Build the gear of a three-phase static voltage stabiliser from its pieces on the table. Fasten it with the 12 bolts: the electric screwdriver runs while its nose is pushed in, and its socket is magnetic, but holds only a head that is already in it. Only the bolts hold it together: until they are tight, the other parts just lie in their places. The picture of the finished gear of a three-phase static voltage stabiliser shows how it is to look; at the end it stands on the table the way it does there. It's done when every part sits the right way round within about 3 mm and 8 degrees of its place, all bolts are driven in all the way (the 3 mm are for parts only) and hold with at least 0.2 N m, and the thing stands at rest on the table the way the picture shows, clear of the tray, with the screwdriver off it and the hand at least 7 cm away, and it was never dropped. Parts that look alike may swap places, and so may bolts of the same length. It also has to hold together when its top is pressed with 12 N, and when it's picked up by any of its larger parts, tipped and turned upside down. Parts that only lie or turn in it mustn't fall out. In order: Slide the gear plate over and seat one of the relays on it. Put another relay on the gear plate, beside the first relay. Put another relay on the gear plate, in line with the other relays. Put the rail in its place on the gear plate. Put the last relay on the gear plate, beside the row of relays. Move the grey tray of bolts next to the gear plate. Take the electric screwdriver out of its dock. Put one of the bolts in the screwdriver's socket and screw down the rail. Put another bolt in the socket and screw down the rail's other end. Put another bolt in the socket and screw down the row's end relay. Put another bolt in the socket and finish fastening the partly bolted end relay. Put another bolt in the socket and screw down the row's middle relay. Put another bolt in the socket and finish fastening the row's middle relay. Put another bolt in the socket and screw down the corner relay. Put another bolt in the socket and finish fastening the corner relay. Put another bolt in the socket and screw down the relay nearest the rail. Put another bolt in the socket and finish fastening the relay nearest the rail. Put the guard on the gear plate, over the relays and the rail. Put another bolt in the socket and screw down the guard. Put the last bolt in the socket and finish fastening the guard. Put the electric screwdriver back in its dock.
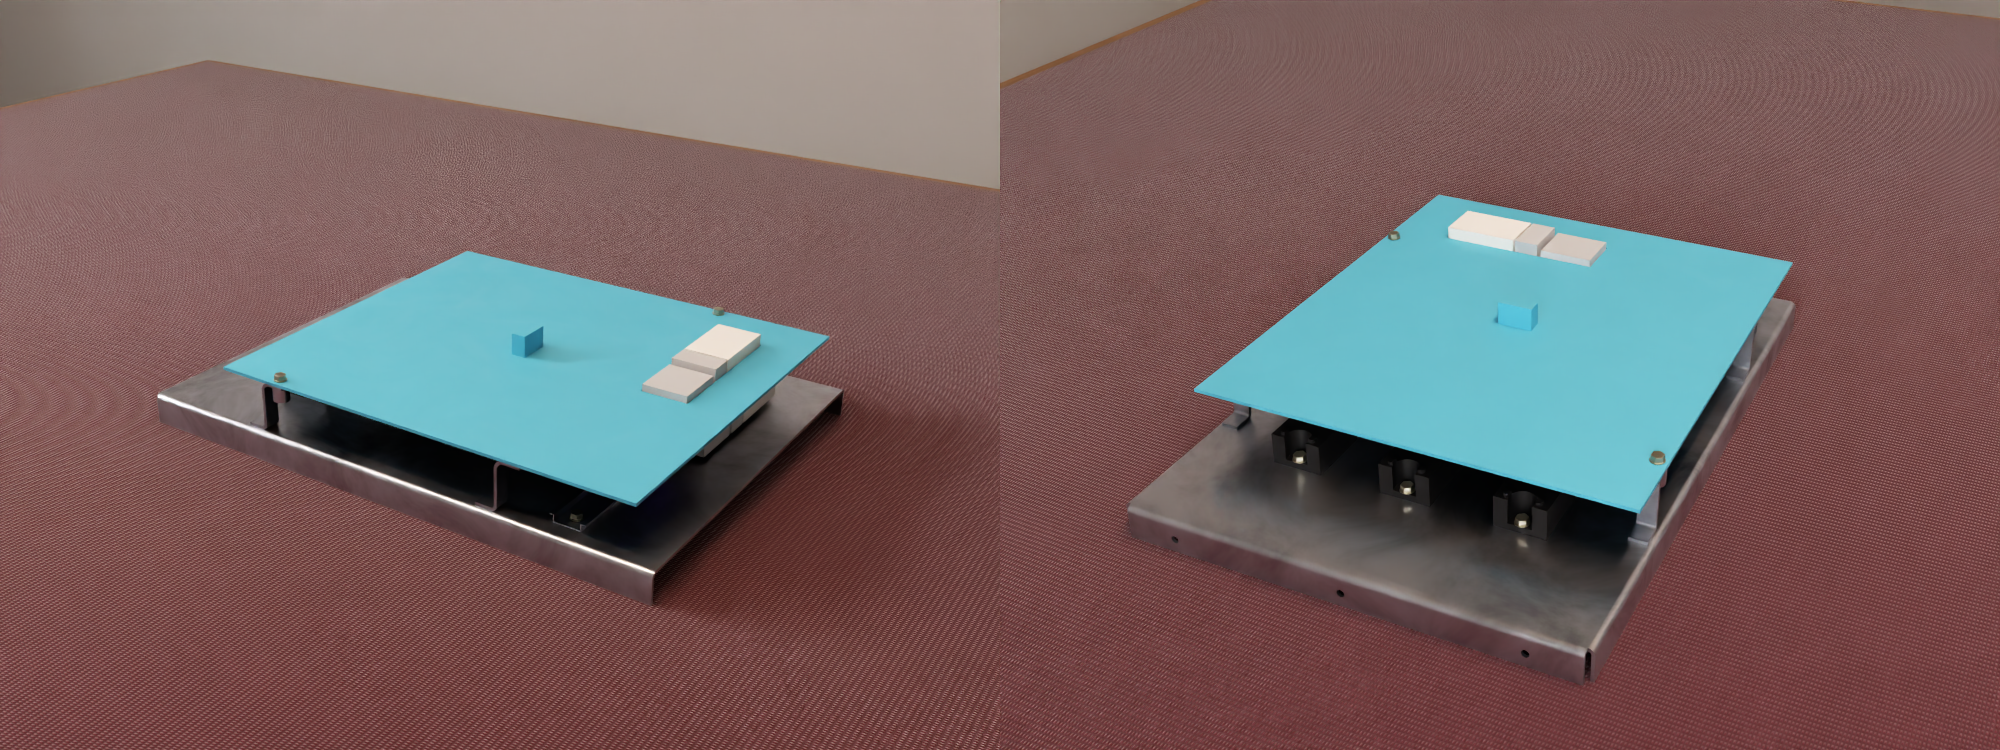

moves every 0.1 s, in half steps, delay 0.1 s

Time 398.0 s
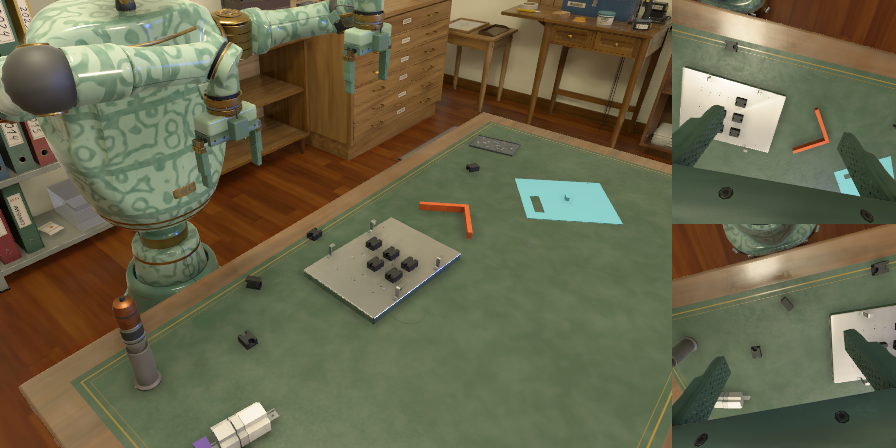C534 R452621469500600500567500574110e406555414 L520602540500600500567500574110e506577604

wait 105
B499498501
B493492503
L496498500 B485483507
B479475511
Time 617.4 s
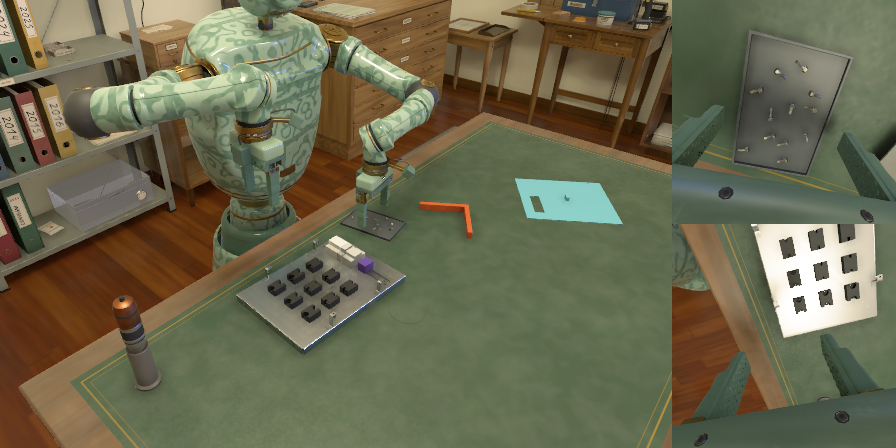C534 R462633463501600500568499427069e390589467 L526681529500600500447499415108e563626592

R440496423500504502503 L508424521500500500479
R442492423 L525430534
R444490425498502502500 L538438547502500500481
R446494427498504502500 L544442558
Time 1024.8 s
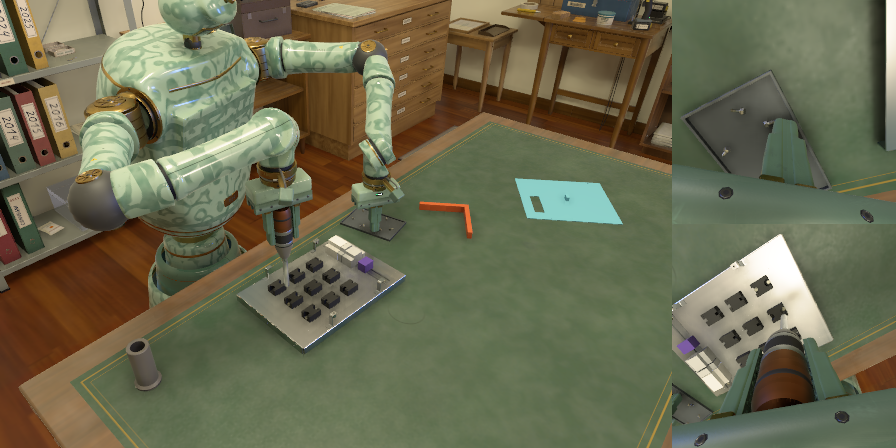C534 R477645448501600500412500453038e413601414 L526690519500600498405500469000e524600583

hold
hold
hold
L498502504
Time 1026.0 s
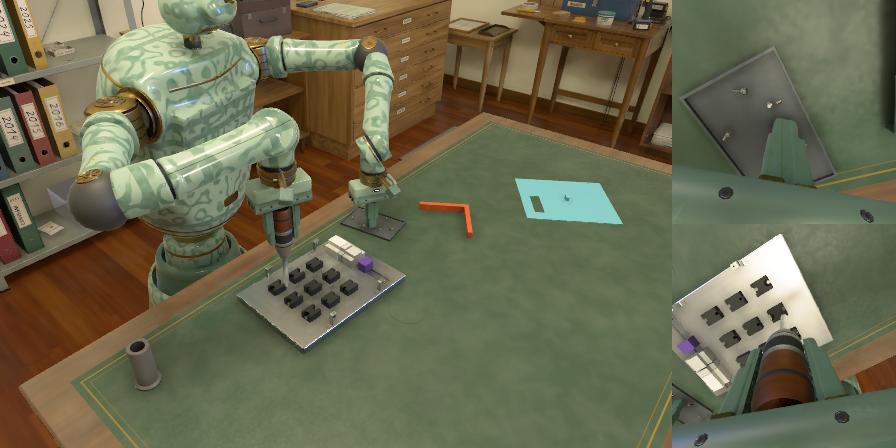C534 R477645448501600500412500453038e413601414 L524690524500600498405500469000e525599588

L497502510
L498502506
hold
hold
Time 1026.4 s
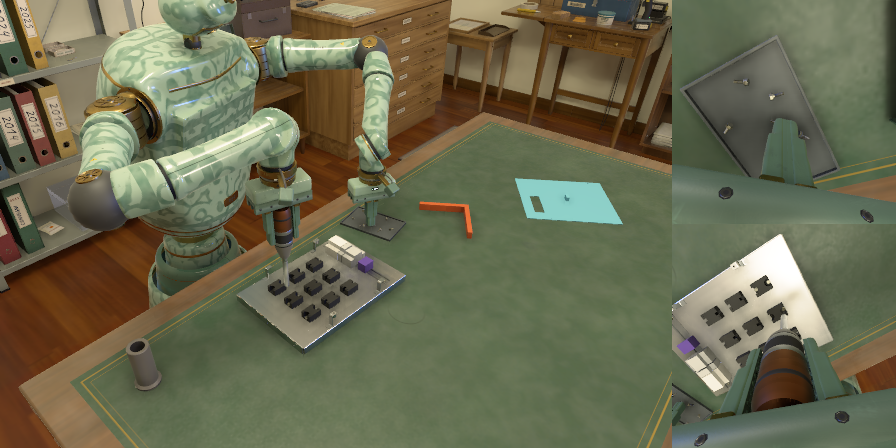C534 R477645448501600500412500453038e413601414 L524690525500600498405500469000e525599589

hold
Le501524510
L500500502502500500514
L500494502500500500509
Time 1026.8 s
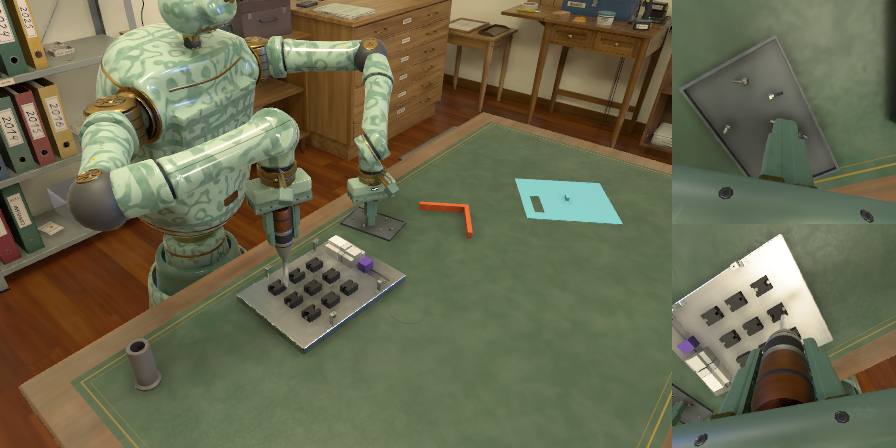C534 R477645448501600500412500453038e413601414 L524690526500600499405500469000e525601590

L498484498500500500523
L500466500
L498450502500500500522
L496452502
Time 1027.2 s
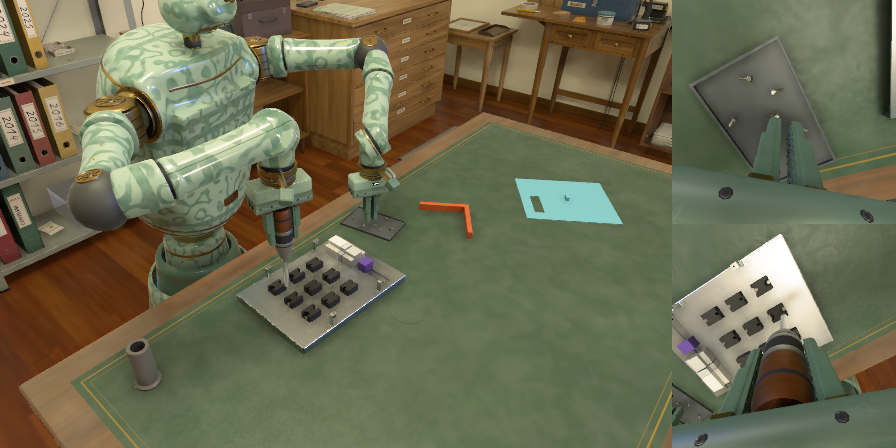C534 R477645448501600500412500453038e413601414 L524683525500600499405500469008e525597592

L498466502
L498480502
hold
hold
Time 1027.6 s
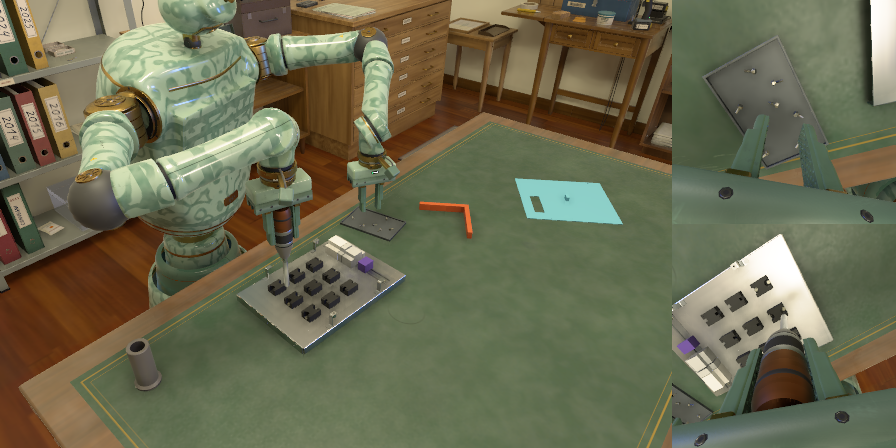C534 R477645448501600500412500453038e413601414 L524678526500600499405500469030e525594593

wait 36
L500494502
L500484502
L500468500500502500500
L500452500500504500500
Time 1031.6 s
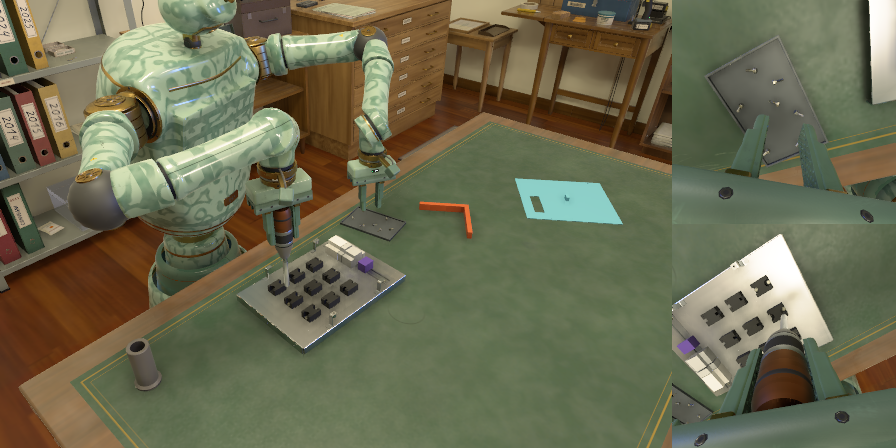C534 R477645448501600500412500453038e413601414 L524676526500600499405500469030e524592593

L502454500500516500491
L502470500500536500500
L504488500500554500490
L506500502502564500500
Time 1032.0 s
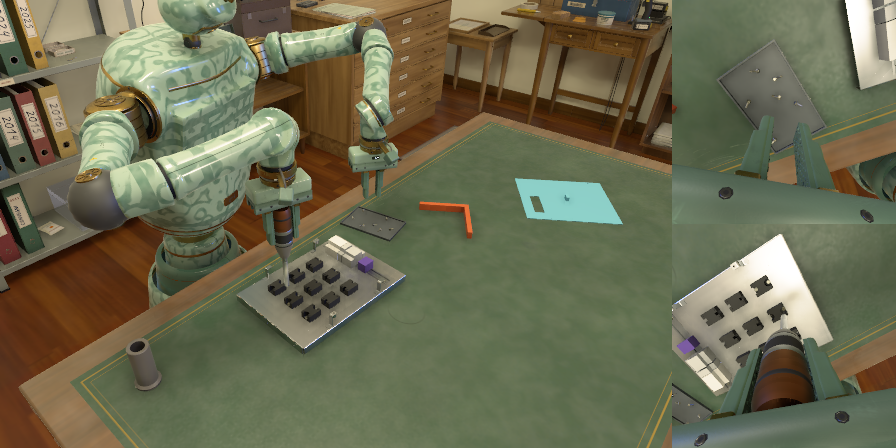C534 R477645448501600500412500453038e413601414 L524668525500600498401500489011e524588594

L508506501502568500500
L508510501500568500500
L508514503500570500500
L510518503500570500500
